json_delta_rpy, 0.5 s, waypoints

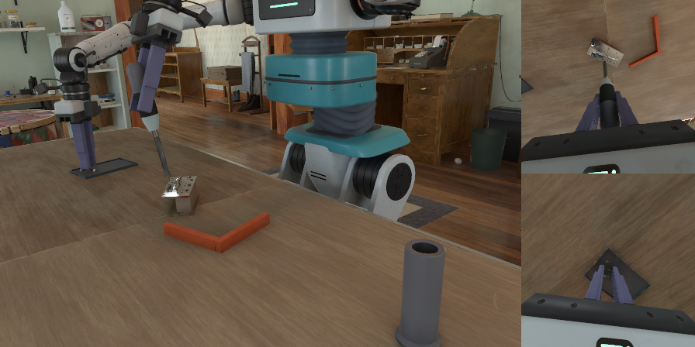R 559 -317 26, 0 0 -100, -72 -70 0, 19. L 535 49 208, 38 9 -92, 1 100 10, 34. Base. Camera 829 835 323, -55 -78 -30, -81 59 -5

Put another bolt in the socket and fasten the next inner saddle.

{"right": {"position": {"x": -0.3, "y": -1.6, "z": -10.9}, "rotation": {"roll": 0.2, "pitch": 0.1, "yaw": 0.5}, "grip": 0.23}, "left": {"position": {"x": -2.6, "y": 0.7, "z": -7.1}, "grip": 0.00}, "base": {"forward": -0.1, "left": 0.0, "turn_left": 0.0}}
